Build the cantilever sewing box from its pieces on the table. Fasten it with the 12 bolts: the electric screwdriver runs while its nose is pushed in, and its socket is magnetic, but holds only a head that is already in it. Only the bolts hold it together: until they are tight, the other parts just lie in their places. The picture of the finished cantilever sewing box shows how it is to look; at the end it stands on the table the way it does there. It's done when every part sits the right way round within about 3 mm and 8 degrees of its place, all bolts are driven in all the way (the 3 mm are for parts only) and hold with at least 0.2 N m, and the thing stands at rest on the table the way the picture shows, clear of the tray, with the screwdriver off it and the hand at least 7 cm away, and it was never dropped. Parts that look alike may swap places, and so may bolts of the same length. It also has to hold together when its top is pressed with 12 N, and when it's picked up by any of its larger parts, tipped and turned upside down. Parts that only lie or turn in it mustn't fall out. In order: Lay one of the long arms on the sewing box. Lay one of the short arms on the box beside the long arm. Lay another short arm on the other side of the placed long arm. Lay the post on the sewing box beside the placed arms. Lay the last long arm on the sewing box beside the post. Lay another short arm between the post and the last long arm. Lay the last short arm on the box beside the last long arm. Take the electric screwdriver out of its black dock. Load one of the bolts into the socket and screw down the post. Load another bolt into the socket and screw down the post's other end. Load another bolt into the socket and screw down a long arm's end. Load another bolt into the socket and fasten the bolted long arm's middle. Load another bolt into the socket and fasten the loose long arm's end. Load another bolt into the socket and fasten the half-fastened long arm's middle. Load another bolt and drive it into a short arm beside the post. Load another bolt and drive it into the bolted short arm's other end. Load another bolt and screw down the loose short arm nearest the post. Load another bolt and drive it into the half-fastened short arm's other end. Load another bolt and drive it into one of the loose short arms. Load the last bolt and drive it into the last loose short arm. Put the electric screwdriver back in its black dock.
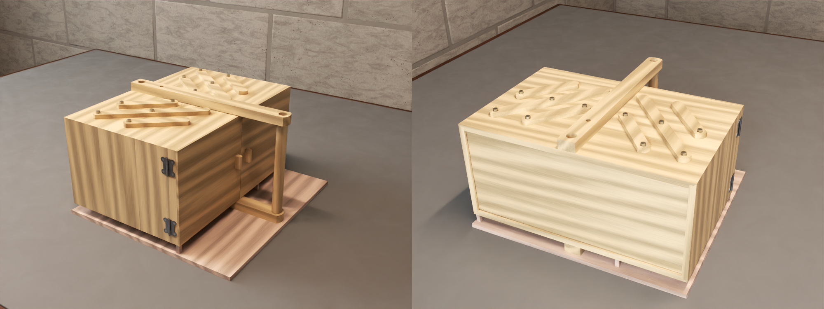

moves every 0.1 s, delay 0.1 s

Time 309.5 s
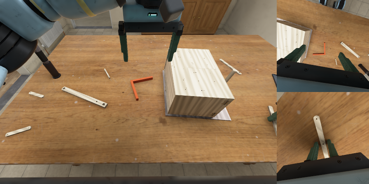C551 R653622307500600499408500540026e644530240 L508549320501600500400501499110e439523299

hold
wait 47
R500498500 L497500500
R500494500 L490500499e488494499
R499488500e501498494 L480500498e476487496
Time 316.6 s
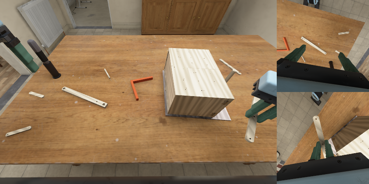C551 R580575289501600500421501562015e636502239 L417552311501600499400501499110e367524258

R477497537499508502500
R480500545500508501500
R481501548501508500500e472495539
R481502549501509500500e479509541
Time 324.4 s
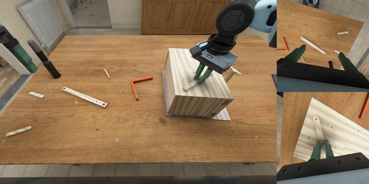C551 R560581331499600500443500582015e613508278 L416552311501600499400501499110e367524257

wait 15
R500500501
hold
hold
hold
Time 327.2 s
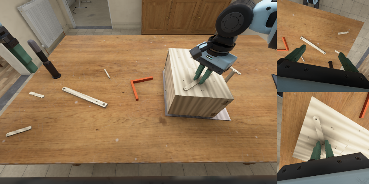C551 R560582331499600500443500582015e613508278 L416552311501600499400501499110e367524258

hold
hold
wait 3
Re495492499
hold
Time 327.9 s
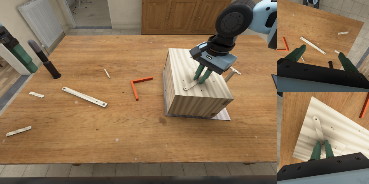C551 R560582331499600500443500582015e613508278 L416552311501600499400501499110e367524258

R500504500
R500503500e503505501
hold
R500502500500501501500
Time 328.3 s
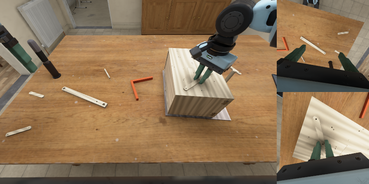C551 R560582331499600500443500582015e612506278 L416552311501600500400501499110e367524258

hold
R500502500500500500514
R500501500
R501498499499501500497
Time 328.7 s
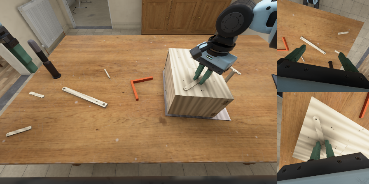C551 R560582331499600500443499582024e612507278 L416552311501600499400501499110e367524258

R501492499
R500485500
R499479500
R499478500
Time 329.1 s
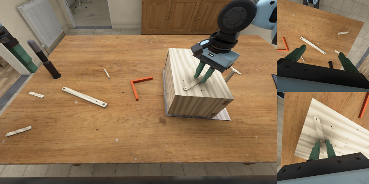C551 R560579331499600499443500582021e612505277 L416552311501600499400501499110e367524258

R500482500
R501489500
R501495500
hold
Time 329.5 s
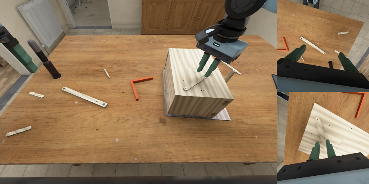C551 R560571331499600499443500582021e612502275 L416552311501600499400501499110e367524258

R500500500
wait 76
B500499500
B502496500
B504492500
B505487500
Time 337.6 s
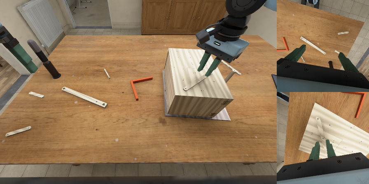C551 R560571331499600499443500582021e612502275 L416552311501600500400501499110e367524258

B506483500
B508479500
B510475499
B511472499
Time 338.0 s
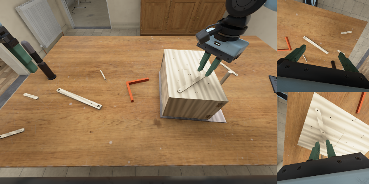C551 R560571331499600499443500582021e612502275 L416552311501600500400501499110e367524258

B512470500
B513468500
B514466500
B515464499
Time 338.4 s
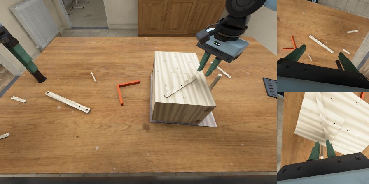C551 R560571331499600499443500582021e614502276 L416552311501600499400501499110e369524258

B515462499
B515461499
B515462500
B515462500
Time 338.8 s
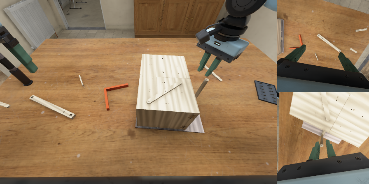C551 R560571331499600499443500582021e612502275 L416552311501600499400501499110e367524257

B515463500
B515464499
B514466499
B513468500
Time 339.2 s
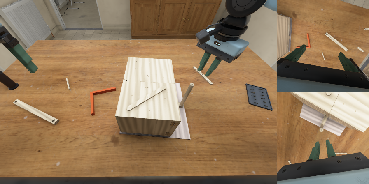C551 R560571331499600499443500582021e612502275 L416552311501600499400501499110e367524257

B512470500
B511473500
B509477500
B508480500
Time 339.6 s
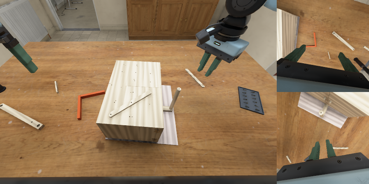C551 R560571331499600499443500582021e612502275 L416552311501600499400501499110e367524257

B506484499
B505488499
B503492500
hold
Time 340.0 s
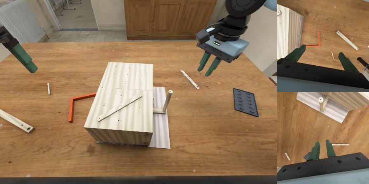C551 R560571331499600499443500582021e612502275 L416552311501600499400501499110e367524257

hold
hold
hold
hold
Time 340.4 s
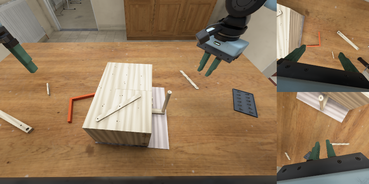C551 R560571331499600499443500582021e612502275 L416552311501600499400501499110e367524258

hold
hold
hold
hold
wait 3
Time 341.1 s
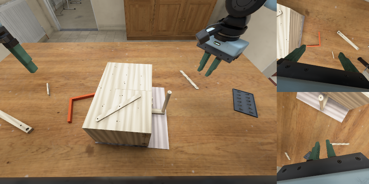C551 R560571331499600499443500582021e612502275 L416552311501600499400501499110e367524258

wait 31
L498501499500499500496
L493504497500496500500
L485508494500493500487
L476512490500489500500
L469515487500485500488
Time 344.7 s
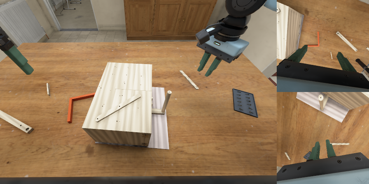C551 R560571331499600499443500582021e612502275 L413554310501600500400501493097e365525255

L464518485500483500500
L463518484500482500489
L463518484500482500500
L463519485500482500489
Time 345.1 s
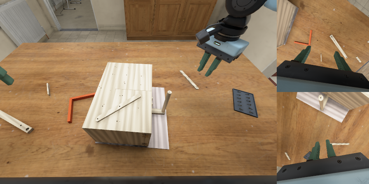C551 R560571331499600499443500582021e612502275 L399561304501600500405501469074e359532242

L462519485500482500500
L462519485499482500489
L463519485500482500500
L463519485500482501489
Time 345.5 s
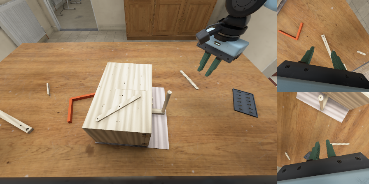C551 R560571331499600499443500582021e612502275 L382569297501600500417501445052e356537228

L463518485500482501500
L463518485500482500492
L463518485500482500500e500508477
L464519485500482500500
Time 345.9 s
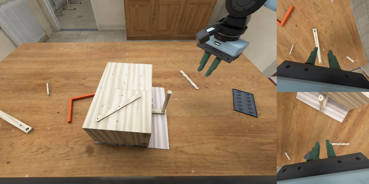C551 R560571331499600499443500582021e612502275 L366577291501600500435501424033e355540216

L464520484500482500500
L464519484500482500500e502506482
Re500498501 L463519485500482501500
L462518485500482501503e502504489
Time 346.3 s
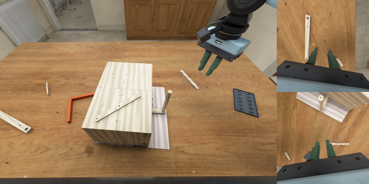C551 R560569330499600499443500582021e612502275 L350584284502600500457501410033e355541207

Re499496500 L462518485500482500500
L463519484500482500494e501507493
Re499495500 L463517486501482501500
L463520484500482501500e501506498
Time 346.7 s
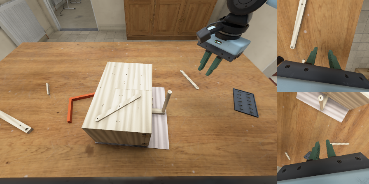C551 R560570331499600499443500582021e612502275 L336592278501600500480501402036e356542203

Re500496500 L463517487500482501500
L463519485499482500500e499504504
Re500496500 L463517485501483500500
L464521483500483500500e499505507
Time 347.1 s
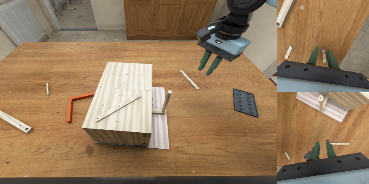C551 R560570331499600500443500582021e612502275 L319600272501600501507500400030e356543204

Re500496500 L466519486500484501500
L472521488500487501500e499503513
L481519493500491501500
L489519496500495500500
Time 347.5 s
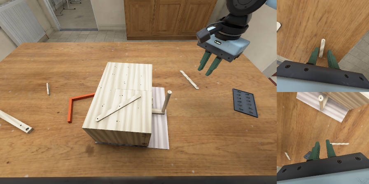C551 R560570331499600500443499582021e612502275 L303610264501600501533501406030e355543208

L495512499
L499508499
L501503499500500501500
hold
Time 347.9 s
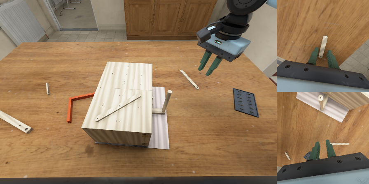C551 R560570330499600499443500582021e612502275 L300615263501600501537501407030e355543211

L500500500
hold
hold
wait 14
L500502501
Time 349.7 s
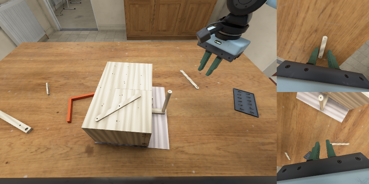C551 R560570330499600499443500582021e612502275 L300615263500600501537501407030e355543211

L500506501
L500510501
L499510501
L499508501
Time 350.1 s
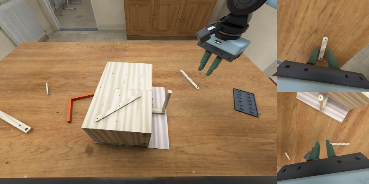C551 R560570330499600499443500582021e612502275 L300618263500600501538501407030e355543212

L500507500
L501505499
hold
L500501500
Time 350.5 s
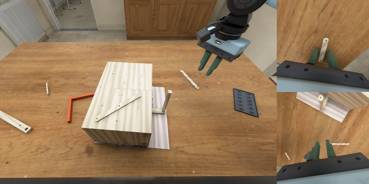C551 R560570330499600499443500582021e612502275 L300621263500600501537501407030e355543213

L500500500500500500470
L500500500
hold
hold
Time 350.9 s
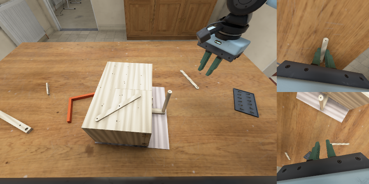C551 R560570330499600499443500582021e612502275 L300621263500600501537501407015e355543213

hold
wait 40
R502499499500501500500 L500498500
R505496496500504500500 L500493500
R511492492500508500500 L502486500500501499500
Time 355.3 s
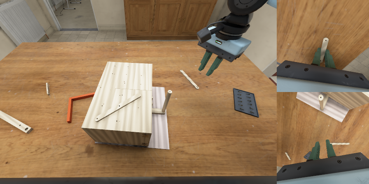C551 R561570330499600499444500583021e612502274 L300620263500600501537501407014e355543213

R518487487500512500500 L504479501501501499500
R523484484500516500500 L510474502503502497500
R525481481500518500500 L519470502506504495500e503504477
R526480481500518500500 L528468503510507492500
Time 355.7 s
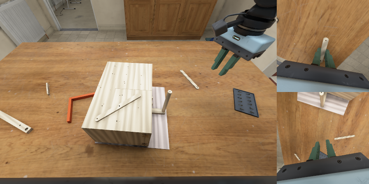C551 R568564324499600500462500592021e618500268 L303611264503600504535503406014e355543209

R526480482499518500500 L535467503512508491500
R525480483499518500500 L539467503513509490500e507508472
R524482484500517499500 L540468505513510489500
R519485487500514499500 L540469506513510488500
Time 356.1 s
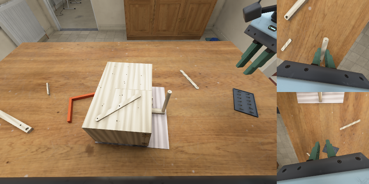C551 R580556317498600500488500599021e626500257 L318598266517596521525516404014e358547196

R513491491499510500500e508506489 L540470504513509489500
R507493495500505500500 L540467504513509489500
R503497498500502500500 L541465504513510489500
L540465504513510489500e505511491
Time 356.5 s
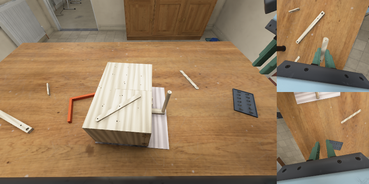C551 R585552313499600500501500600021e630501251 L336583268535587535515531406014e360550188

L540465504514510489500
R500500500 L540464504514510488500
L540463504513509488500
L539464504513509489500
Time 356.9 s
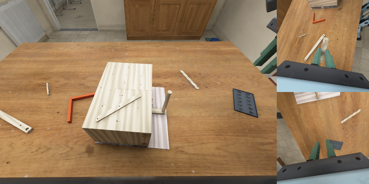C551 R585552313499600500501500600021e630500250 L351570269551574544508546412014e363554184

L537466504512509490500e502501496
L531472503510508491500
L522480502508506493500
L512488501505503496500
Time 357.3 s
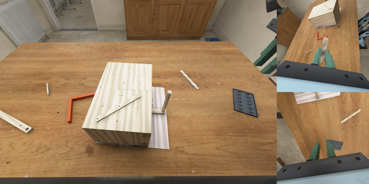C551 R585552313499600500501500600021e630500250 L367554271567557548505561421014e364555182

L504495501
hold
hold
hold
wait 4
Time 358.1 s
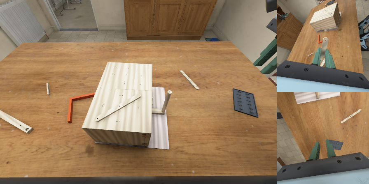C551 R585552313499600500501500600021e630500250 L369552271569554548505563422014e364556182

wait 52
R501500499 L502500500
R505502495498499499500 L507501502499499501500
R511506490497497498505 L513503505497497502500
R521510481495495497500 L524505509494495503500
R530513473492494496500 L534507512492493504500
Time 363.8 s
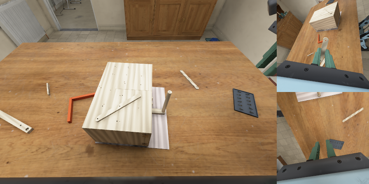C551 R587553311500600498499502600025e631501249 L372553272567556549506561421014e364555182

R534515468491493495500 L540509514491492505500e499494500
R536516466490492494500 L543509514491491506500
R536516466490492494500 L544510515491491506500
R537516467490492494500e514523479 L543510514490491506500e491486517
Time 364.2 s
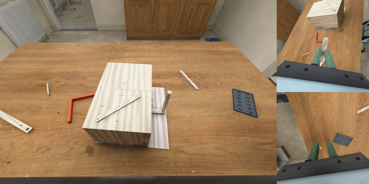C551 R601560298508599486489515598026e638510242 L388557278557567548511551415014e363553182

R537515468490492495505e511518477 L543508514490492506500
R536515469490492495503e509515477 L541507514491492505500
R531514474491493495500e507516481 L535506512492492504500
R526512480494494496500e506517484 L529505510494494504500
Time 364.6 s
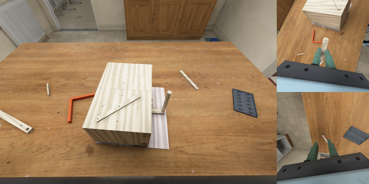C551 R616567285517595474479530593029e644519232 L407561284545578543518539410014e359546192

R522511483495495497500e505514485 L525505508494495503500
R520512487497495499500e503509485 L524504508494495503500
R518514492499495500500e502504485 L523505508495495503500
R516514496501495501504 L523505508495495503500
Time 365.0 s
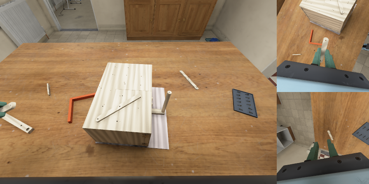C551 R626572277523592468473537589029e646526225 L418563288537584539524532408014e355541207

R515515497502495502500 L523505508495495503500
R519522500505493505500e493473480 L529506510493494504500
R523529505509491508497 L538507513491492505500
R526533508511490510500 L542507514490491506500
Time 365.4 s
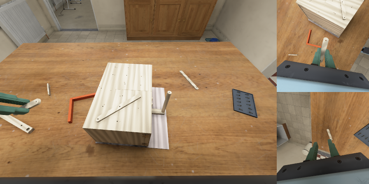C551 R634579276522594474464533587033e645519218 L429566292529589534530525408014e355537226

R527535510512490511500 L543507514490491506500
R526536509511492510500 L543508513491491506500
R525536508510494509500 L543507513491491506500e542485565
R522537505507497507500 L543507513490491506500
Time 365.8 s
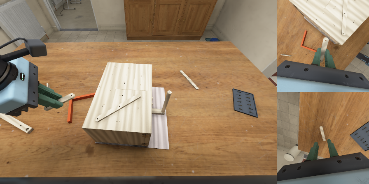C551 R645594280509599491449512585030e644516211 L447569298517596524540515410014e367531260

R519539502505501505500 L544507514490491506500
R514538499503503504500e502516505 L543509513490492506500e551492544
R510530498 L542507513491492505500
R504521499501501501500 L535508511493493504500
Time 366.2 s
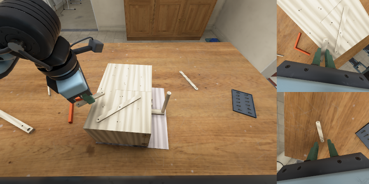C551 R653611281501600499448501585030e645521212 L466573304506599510551506414014e388527282

R502512500 L527510509495495503500
R500506500 L516515505497497502500
L507514503499498501500
R499500500 L502510501
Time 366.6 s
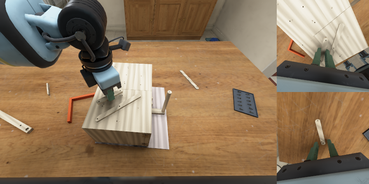C551 R654616280500600500448500586030e646523213 L478577307500600502558501418014e403527291

L500505500
L500502499
hold
L500500500499500500500
